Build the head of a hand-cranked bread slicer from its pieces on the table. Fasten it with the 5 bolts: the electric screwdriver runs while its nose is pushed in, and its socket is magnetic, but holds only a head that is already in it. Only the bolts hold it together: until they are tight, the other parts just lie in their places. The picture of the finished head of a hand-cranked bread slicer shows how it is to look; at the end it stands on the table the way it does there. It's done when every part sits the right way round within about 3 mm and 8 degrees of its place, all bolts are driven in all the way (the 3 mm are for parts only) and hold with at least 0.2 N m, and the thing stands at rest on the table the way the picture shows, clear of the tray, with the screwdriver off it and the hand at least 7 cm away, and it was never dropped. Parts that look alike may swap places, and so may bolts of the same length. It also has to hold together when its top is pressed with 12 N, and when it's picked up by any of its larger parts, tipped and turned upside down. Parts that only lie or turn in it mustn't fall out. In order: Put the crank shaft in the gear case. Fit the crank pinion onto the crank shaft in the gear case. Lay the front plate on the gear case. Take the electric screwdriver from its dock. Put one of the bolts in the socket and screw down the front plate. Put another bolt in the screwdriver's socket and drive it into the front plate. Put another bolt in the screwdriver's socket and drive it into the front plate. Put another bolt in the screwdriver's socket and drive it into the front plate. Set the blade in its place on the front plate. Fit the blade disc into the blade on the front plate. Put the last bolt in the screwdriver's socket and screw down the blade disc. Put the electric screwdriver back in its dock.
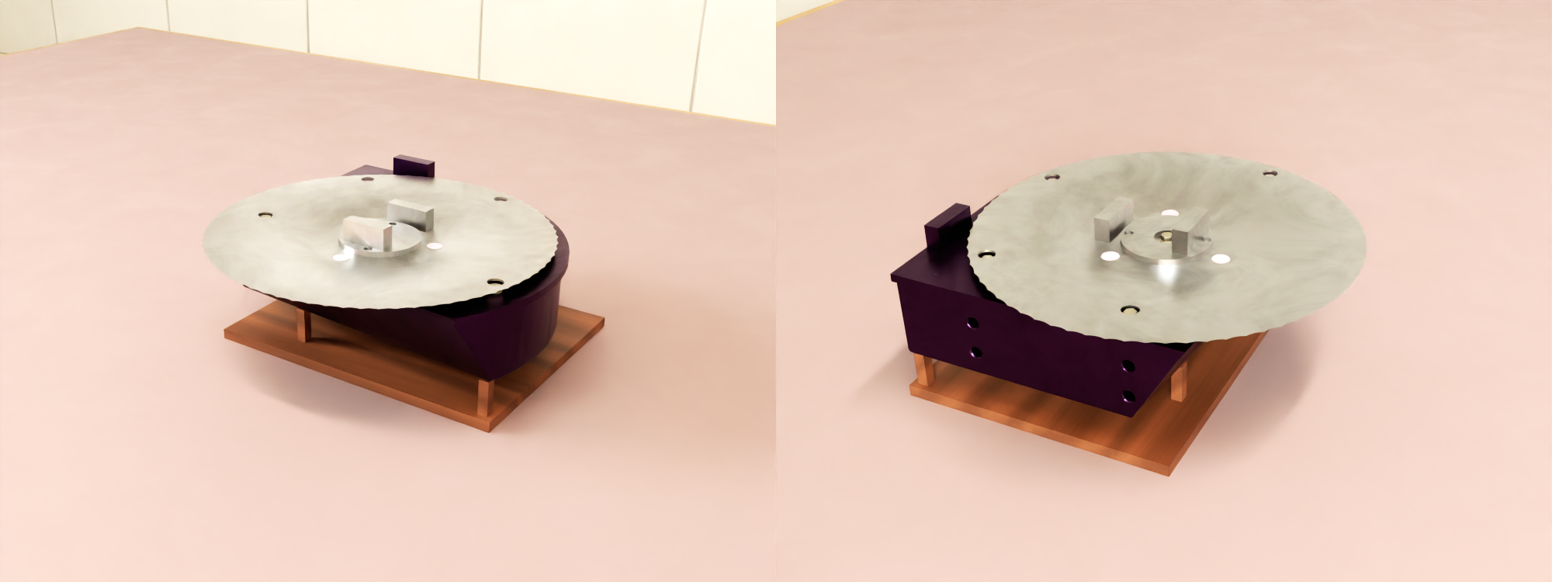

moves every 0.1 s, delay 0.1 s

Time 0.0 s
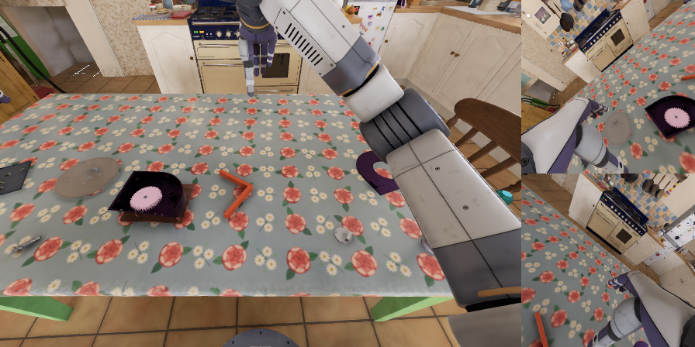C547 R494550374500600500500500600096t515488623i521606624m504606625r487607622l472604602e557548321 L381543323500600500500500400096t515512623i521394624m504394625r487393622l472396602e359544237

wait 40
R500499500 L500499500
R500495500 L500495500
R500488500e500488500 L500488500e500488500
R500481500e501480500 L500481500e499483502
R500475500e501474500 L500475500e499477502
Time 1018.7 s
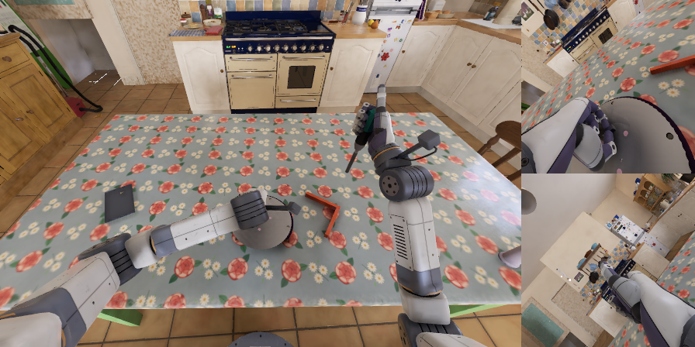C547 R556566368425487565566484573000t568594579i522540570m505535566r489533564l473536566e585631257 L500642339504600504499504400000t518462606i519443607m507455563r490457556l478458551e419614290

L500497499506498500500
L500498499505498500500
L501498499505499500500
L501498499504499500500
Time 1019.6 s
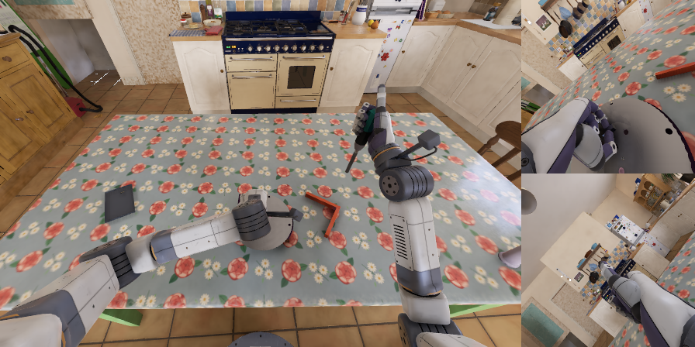C547 R556565368425487565566483573000t568594579i522540570m505535566r489533564l473536566e585631257 L500640339503599514503513401000t519462606i519443607m507455563r490457556l478458551e419615289

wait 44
Lt503481488
hold
hold
hold
hold
L500499500500501499500
L500499500500506498500e489495500
L500499500500510497500
L499500500500508498500
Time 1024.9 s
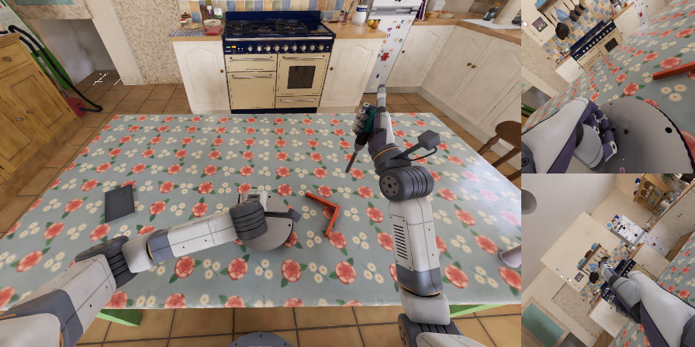C547 R555566368425487564566483573000t568594579i522540570m505535566r489533564l473536566e585631257 L500640339506599513497513401000t519462606i519443607m507455563r490457556l478458551e417614289

L499501500
L499502501
hold
L500501501
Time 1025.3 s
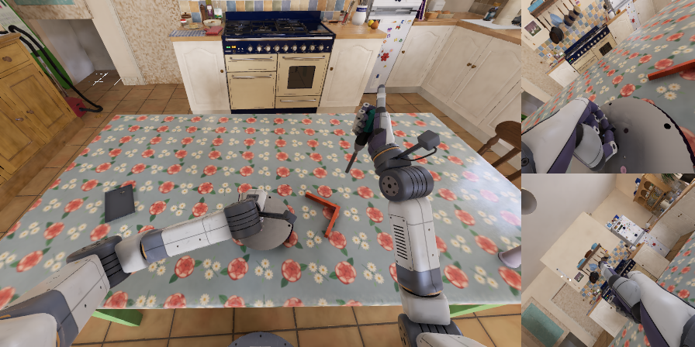C547 R556566368425487565566483573000t568594579i522540570m505535566r489533564l473536566e585631257 L500641339508599512493513401000t519462606i519443607m507455563r490457556l478458551e414613288

L500500501
hold
L500500502
L500501502499500500500
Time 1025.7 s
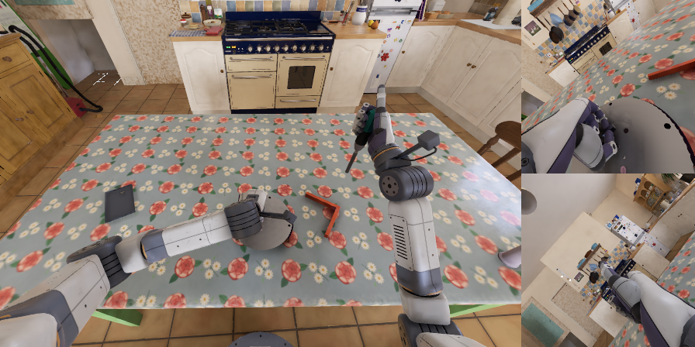C547 R556566368425487565566483573000t568594579i522540570m505535566r489533564l473536566e585631257 L500641339508599512493513401000t519462606i519443607m507455563r490457556l478458551e415613289

L500502502497500500500
L499502501497499501500
L499501500496499501500
L500502500496501501500
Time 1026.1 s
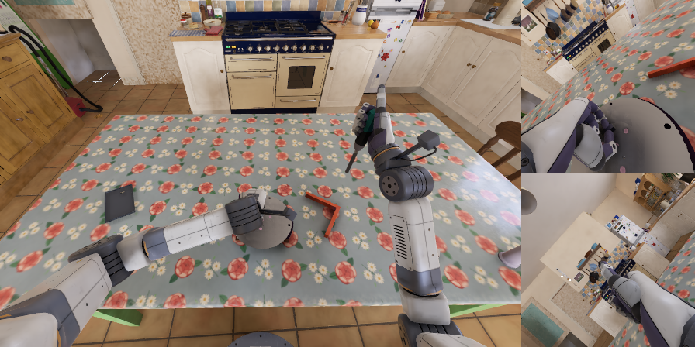C547 R556566368425487565566483573000t568594579i522540570m505535566r489533564l473536566e585631257 L500642339507599508493509401000t519462606i519443607m507455563r490457556l478458551e415613289

L501502500497503500500
L500502500498500500500
L499502499498497501500
L500502499499500501500
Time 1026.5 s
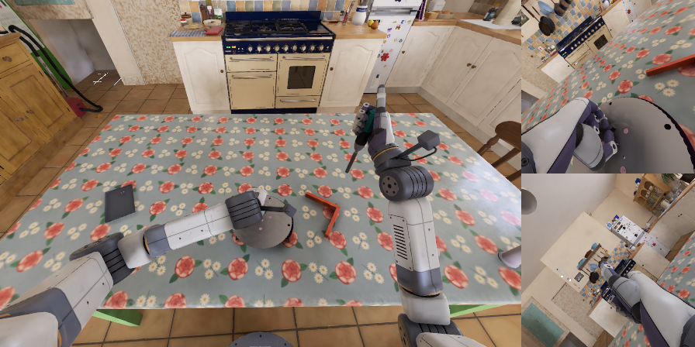C547 R556566368425487565566483573000t568594579i522540570m505535566r489533564l473536566e585631257 L500642339506600504493504400000t519462606i519443607m507455563r490457556l478458551e416613290

L502503499500504500500
L501502499500502500500
L500502499500498500500
L500502499
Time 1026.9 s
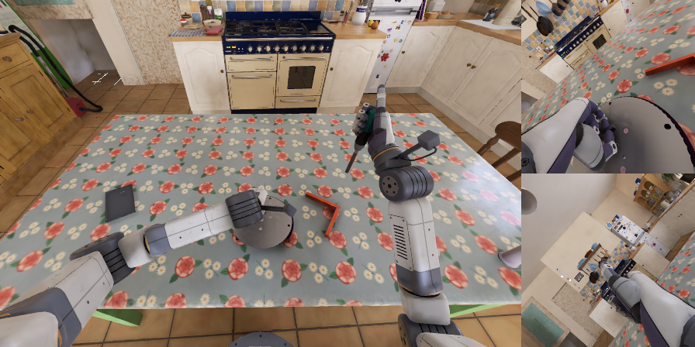C547 R556566368425487565566483573000t568594579i522540570m505535566r489533564l473536566e585631257 L500642339506600503491504400000t519462606i519443607m507455563r490457556l478458551e416612290

L500502499500500500500
hold
hold
hold
hold
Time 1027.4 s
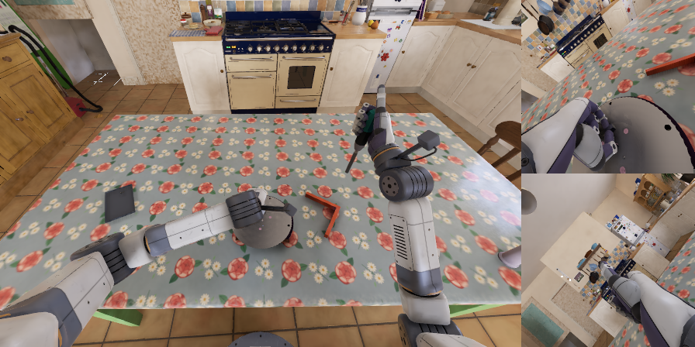C547 R556566368425487565566483573000t568594579i522540570m505535566r489533564l473536566e585631257 L500642339506600503492504400000t519462606i519443607m507455563r490457556l478458551e416613290

hold
hold
hold
hold
Lt502481488
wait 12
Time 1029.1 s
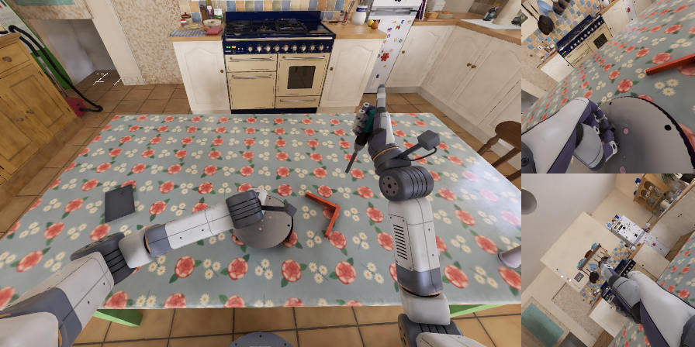C547 R556566368425487565566483573000t568594579i522540570m505535566r489533564l473536566e585631257 L500642339506600503492504400000t519462606i519443607m507455563r490457556l478458551e416613290

hold
hold
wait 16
Lt501481489
hold
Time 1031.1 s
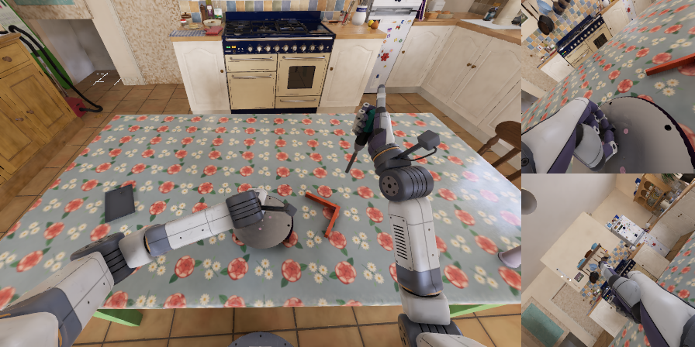C547 R556566368425487565566483573000t568594579i522540570m505535566r489533564l473536566e585631257 L500642339506600503492504400000t519462606i519443607m507455563r490457556l478458551e416613290

hold
Lt501482488
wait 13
L501502499501501501500
L501501499502502501500
L501501499502503501500
L501501499502503501500
